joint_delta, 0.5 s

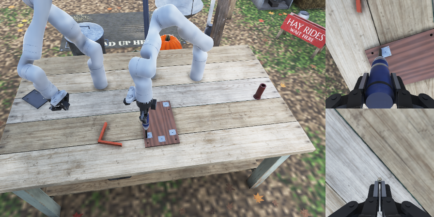R joints -41 28 -8 116 2 49 79, 322 -500 867, -16 16 -98, 71 -67 -22, 2. L joints 58 49 41 58 -30 82 -97, 519 -71 967, 1 1 -100, -96 29 -1, 34. Camera 1171 -114 1844, -61 12 -78, 15 99 3

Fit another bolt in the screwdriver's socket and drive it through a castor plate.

R532532395487434525571498 L500502498506499492502466
